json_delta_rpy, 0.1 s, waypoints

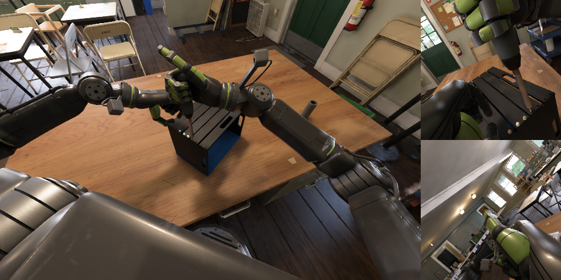R 303 220 411, -83 55 9, 56 81 16, 0, tips 64 95 80, 22 34 62, 6 32 58, -11 29 54, -28 42 70. L 385 251 234, 8 -37 -93, -79 54 -28, 2, tips 17 -35 107, 19 -60 108, 6 -43 74, -10 -40 66, -22 -39 60. Base. Camera 91 28 607, 56 20 -81, 35 -94 0

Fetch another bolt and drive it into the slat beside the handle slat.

{"right": {"position": {"x": 1.0, "y": -2.8, "z": 0.0}, "thumb": {"thumb_x": -0.5, "thumb_y": 0.2, "thumb_z": 0.1}, "index": {"index_x": 0.0, "index_y": 1.8, "index_z": 0.2}, "middle": {"middle_x": -0.2, "middle_y": 3.4, "middle_z": -1.6}, "ring": {"ring_x": -0.4, "ring_y": 2.9, "ring_z": -2.8}, "little": {"little_x": 0.0, "little_y": 0.0, "little_z": -1.4}}, "left": {"position": {"x": -0.9, "y": -0.7, "z": -0.4}, "rotation": {"roll": 0.0, "pitch": 0.0, "yaw": 0.5}, "thumb": {"thumb_x": -0.1, "thumb_y": -0.1, "thumb_z": 0.0}, "index": {"index_x": 0.2, "index_y": 0.3, "index_z": 0.8}, "middle": {"middle_x": 0.0, "middle_y": -0.1, "middle_z": 0.2}, "ring": {"ring_x": 0.0, "ring_y": 0.1, "ring_z": 0.0}, "little": {"little_x": 0.2, "little_y": 0.0, "little_z": 0.1}}, "base": {"forward": 0.4, "left": -0.2, "turn_left": 0.0}}
